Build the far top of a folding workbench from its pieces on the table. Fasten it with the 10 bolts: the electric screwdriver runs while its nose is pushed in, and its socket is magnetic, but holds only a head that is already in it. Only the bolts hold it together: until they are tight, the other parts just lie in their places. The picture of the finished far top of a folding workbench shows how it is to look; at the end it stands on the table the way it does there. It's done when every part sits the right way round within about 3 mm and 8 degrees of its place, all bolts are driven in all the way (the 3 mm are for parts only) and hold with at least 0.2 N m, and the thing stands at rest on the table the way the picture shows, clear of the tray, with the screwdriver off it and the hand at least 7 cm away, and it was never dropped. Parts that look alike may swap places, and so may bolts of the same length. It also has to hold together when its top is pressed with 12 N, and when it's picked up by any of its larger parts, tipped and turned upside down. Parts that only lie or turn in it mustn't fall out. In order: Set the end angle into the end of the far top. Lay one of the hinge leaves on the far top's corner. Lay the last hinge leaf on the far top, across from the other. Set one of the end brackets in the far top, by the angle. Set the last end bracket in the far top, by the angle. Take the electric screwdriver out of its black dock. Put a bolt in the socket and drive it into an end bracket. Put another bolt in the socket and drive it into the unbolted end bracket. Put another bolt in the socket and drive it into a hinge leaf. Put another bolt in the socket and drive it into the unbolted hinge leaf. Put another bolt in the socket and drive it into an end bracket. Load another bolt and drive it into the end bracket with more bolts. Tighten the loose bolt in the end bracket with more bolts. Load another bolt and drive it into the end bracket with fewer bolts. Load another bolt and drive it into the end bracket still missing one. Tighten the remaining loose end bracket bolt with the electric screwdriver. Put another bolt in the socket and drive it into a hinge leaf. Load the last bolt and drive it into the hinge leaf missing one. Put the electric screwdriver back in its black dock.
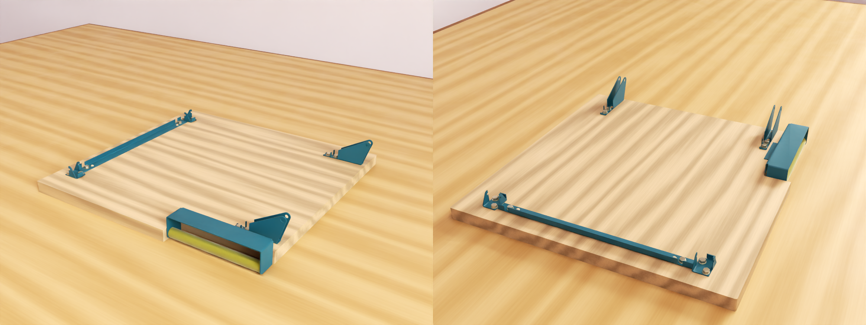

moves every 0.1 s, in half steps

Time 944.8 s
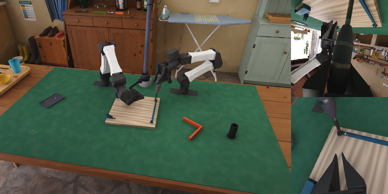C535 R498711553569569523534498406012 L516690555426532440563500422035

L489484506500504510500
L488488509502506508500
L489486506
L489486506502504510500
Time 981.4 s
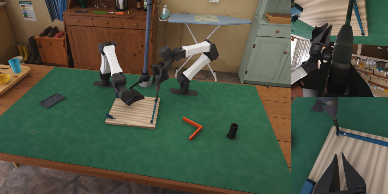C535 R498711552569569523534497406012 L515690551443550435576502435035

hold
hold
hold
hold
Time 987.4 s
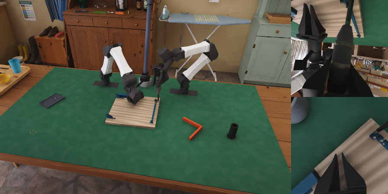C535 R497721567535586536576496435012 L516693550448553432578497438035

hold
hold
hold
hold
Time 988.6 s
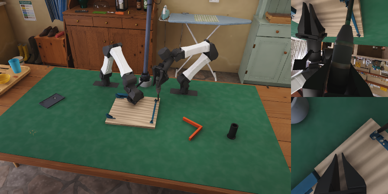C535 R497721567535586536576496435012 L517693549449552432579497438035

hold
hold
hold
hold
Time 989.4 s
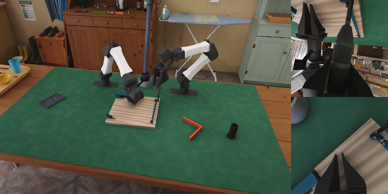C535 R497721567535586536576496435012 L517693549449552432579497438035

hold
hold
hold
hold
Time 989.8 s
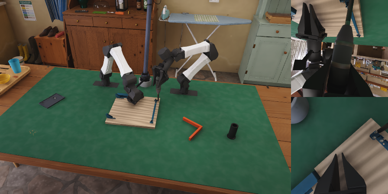C535 R497721567535586536576496435012 L517693549449552432579497438035

hold
L553596546
hold
hold
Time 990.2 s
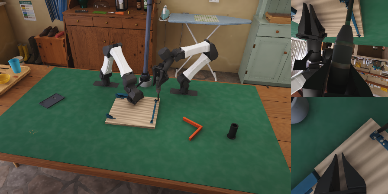C535 R497721567535586536576496435012 L517693550449552432578497438035

hold
hold
hold
hold
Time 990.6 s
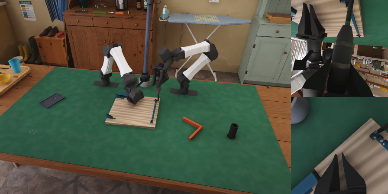C535 R497721567535586536576496435012 L517693549449552432579497438035

hold
hold
hold
hold
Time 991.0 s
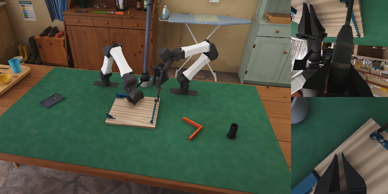C535 R497721567535586536576496435012 L517693549449552432579497438035

hold
hold
hold
hold
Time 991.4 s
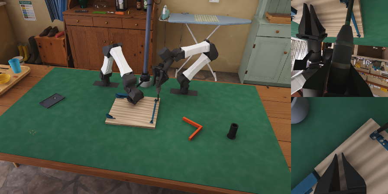C535 R497721567535586536576496435012 L517693550449552432579497438035

L541576538524508468500
L516536527515508486500
L498502517510506500500
L488486511506504509500
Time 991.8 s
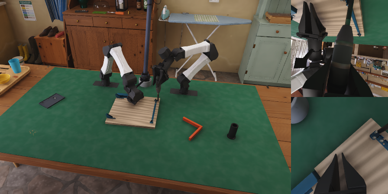C535 R497721567535586536576496435012 L516691550447551432578499438035

L483478508503504512500
L482478504
L482478504
hold
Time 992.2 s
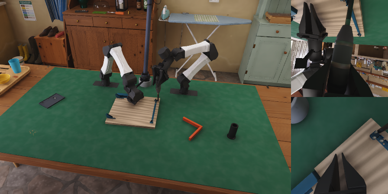C535 R497721567535586536576496435012 L516691550447552433578499437035

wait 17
L484476503499502513500
L485474497497500513500
L484468491493498514500
L481460488491498516500
L479450486492498518500
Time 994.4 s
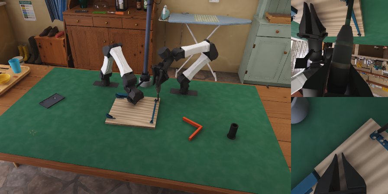C535 R497721567535586536576496435012 L516691550447551432578498438035

L479446486492498518500
L477444489
L477452487495500515500
L478462482500500508500
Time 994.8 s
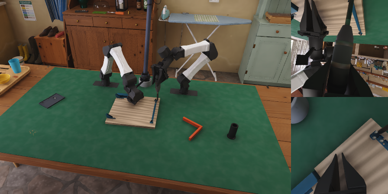C535 R497721567535586536576496435012 L515689549447552433578499438035

L473468479505502503500
L466468475509502502500
L461464472509502502500
L459464470509504502500
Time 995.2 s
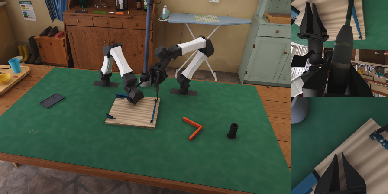C535 R497721567535586536576496435012 L513690547450562439577499436035

L461464472507504505500
L466466475503502505500
L473468479500500508500
hold
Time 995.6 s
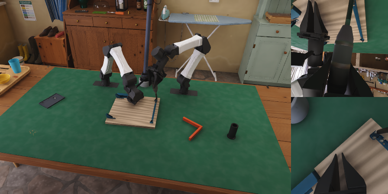C535 R497721567535586536576496435012 L510690545452568444576501436035

hold
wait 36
L483474487
L483478489
L485482487
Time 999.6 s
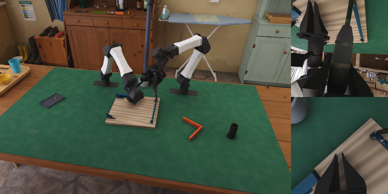C535 R497721567535586536576496435012 L510691545452568444576501435035

L487482488
L488482490
L490480492494500510500
L491482496
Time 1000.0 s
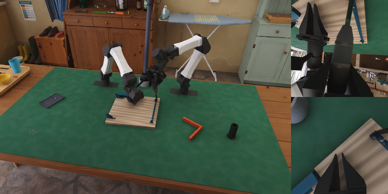C535 R497721567535586536576496435012 L510692545452568444576501435035

L494486499497500507500
L498488498497500507500
L498490502497502505500
L498492502499502504500
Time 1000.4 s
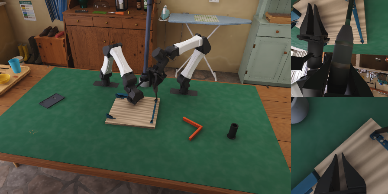C535 R497721567535586536576496435012 L511692546451568445576501435035

L503492505495500507500
L510488518487500513500
L520486524480498519500
L523484530476500522500
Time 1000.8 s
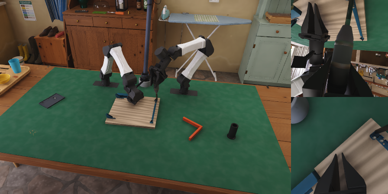C535 R497721567535586536576496435012 L513691548447559439576502435035

L522488526480500521500
L514490519487500513500
hold
hold
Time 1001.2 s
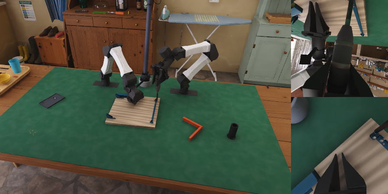C535 R497721567535586536576496435012 L515690551444551435576502435035

hold
hold
hold
hold
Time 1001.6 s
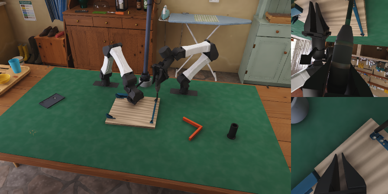C535 R497721567535586536576496435012 L515690551444551435576501435035

hold
hold
hold
hold
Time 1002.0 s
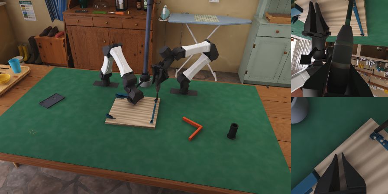C535 R497721567535586536576496435012 L515690551444551435576501435035

hold
hold
hold
hold
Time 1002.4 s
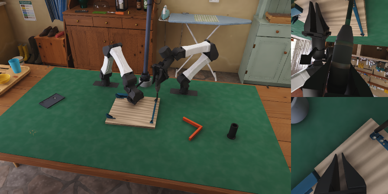C535 R497721567535586536576496435012 L515690551444551435576501435035

hold
hold
hold
hold
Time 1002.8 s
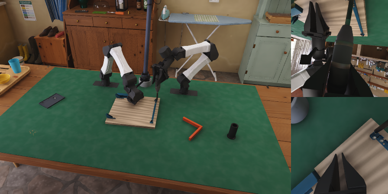C535 R497721567535586536576496435012 L515690551444551435576501435035

hold
hold
hold
hold
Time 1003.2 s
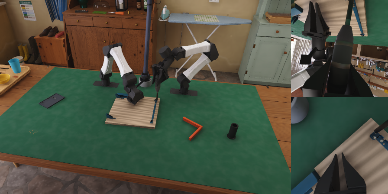C535 R497721567535586536576496435012 L515690551444551435576501435035

hold
hold
hold
hold
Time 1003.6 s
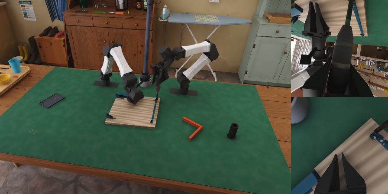C535 R497721567535586536576496435012 L515690551444551435576501435035

hold
hold
hold
hold
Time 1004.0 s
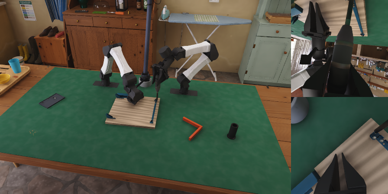C535 R497721567535586536576496435012 L515690551444551435576501435035

hold
hold
hold
hold
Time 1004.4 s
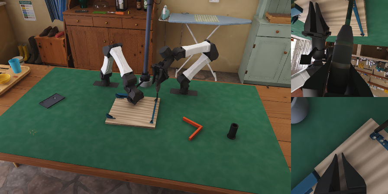C535 R497721567535586536576496435012 L515690551444551435576501435035

hold
hold
hold
hold
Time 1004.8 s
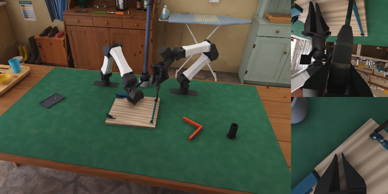C535 R497721567535586536576496435012 L515690551444551435576501435035

L498494500499500504500
L493480495496500509500
L484466493493498514500
L479454490491498516500
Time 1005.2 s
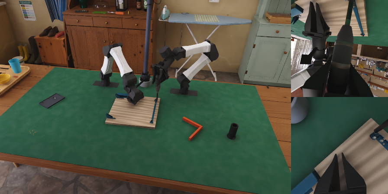C535 R497721567535586536576496435012 L515690551443551435576502435035

L478444484490496519500
L478440484
L479440486
L480452484495500513500
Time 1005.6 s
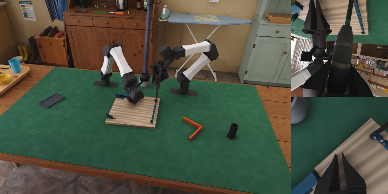C535 R497721567535586536576496435012 L514687551443550434577502436035

L480464482499500506500
L476472475504500501500
L469472472508500498500
L465470469508500500500
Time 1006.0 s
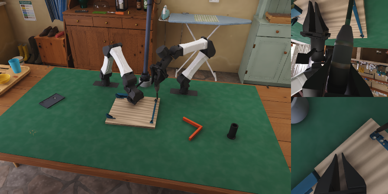C535 R497721567535586536576496435012 L513689548448559439576500435035

L462470467508500500500
L465470469507500503500
L469470472503500503500
hold
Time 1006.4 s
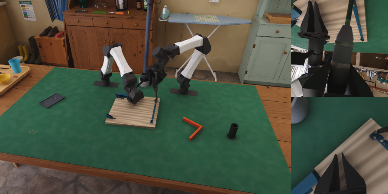C535 R497721567535586536576496435012 L510690546452567444576501435035

hold
L481466486
L481466486492500512500
hold
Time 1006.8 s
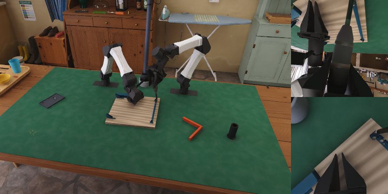C535 R497721567535586536576496435012 L510690545452568444576501435035

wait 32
L483472489
L485478489
L485482489
L486482491
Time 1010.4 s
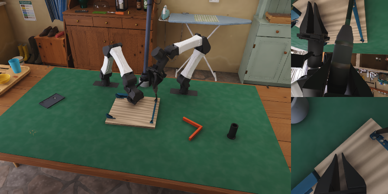C535 R497721567535586536576496435012 L510691546452568445576501435035

L487482488
L488480490492500512500
L491482496494500510500
L493484497495500507500
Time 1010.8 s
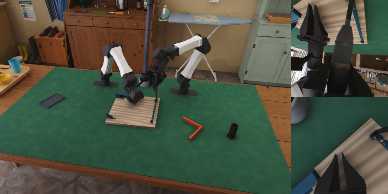C535 R497721567535586536576496435012 L510692546451568445576501435035

L495484497497500507500
L498488498
L498490502499502504500
L503490505497502505500
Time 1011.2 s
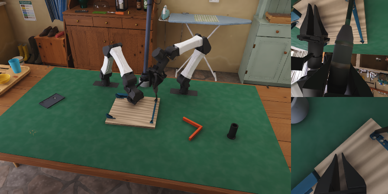C535 R497721567535586536576496435012 L511692546451567445576502435035

L510488516488500511500
L519484522482498518500
L523484530476500522500
L524484527478500521500
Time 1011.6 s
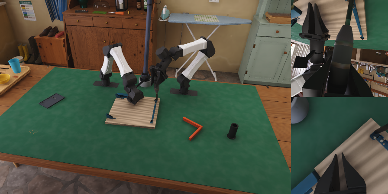C535 R497721567535586536576496435012 L514691549446556438576502435035

L517488521485500516500
hold
L504492507
hold
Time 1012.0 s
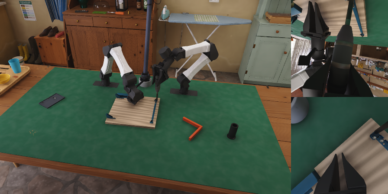C535 R497721567535586536576496435012 L515690551444551435577502436035

hold
hold
hold
hold
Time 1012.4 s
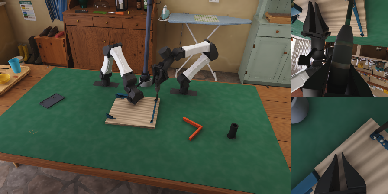C535 R497721567535586536576496435012 L515690551444551435577502436035

hold
hold
hold
hold
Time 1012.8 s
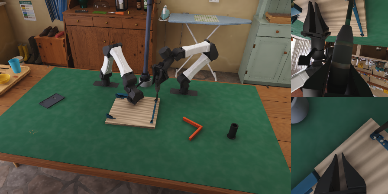C535 R497721567535586536576496435012 L515690551444551435577502436035

hold
hold
hold
hold
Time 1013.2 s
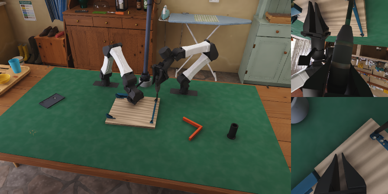C535 R497721567535586536576496435012 L515690551444551435577502436035

hold
hold
hold
hold
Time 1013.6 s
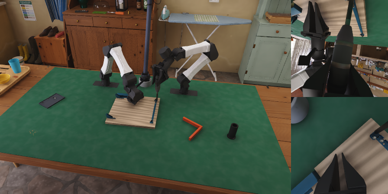C535 R497721567535586536576496435012 L515690551444551435577502436035

hold
hold
hold
hold
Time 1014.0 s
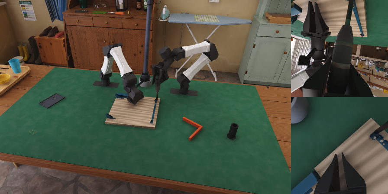C535 R497721567535586536576496435012 L515690551444551435577502436035

hold
hold
hold
hold
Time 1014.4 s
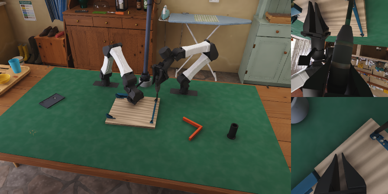C535 R497721567535586536576496435012 L515690551444551435577502436035

hold
hold
hold
hold
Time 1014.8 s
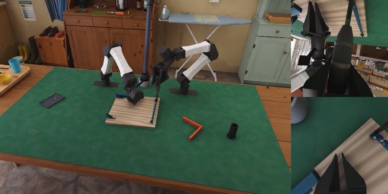C535 R497721567535586536576496435012 L515690551444551435577502436035

hold
hold
hold
hold
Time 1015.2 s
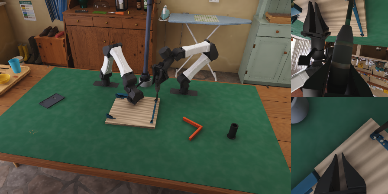C535 R497721567535586536576496435012 L515690551444551435577502436035

hold
hold
L501494506
L505504505502500498500
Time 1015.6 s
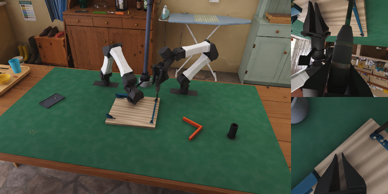C535 R496721567535586536576496435012 L515690551444551435577502436035

L510518506504500491500
L521544514508500480500
L536572523515502468500
L550592530520504459500
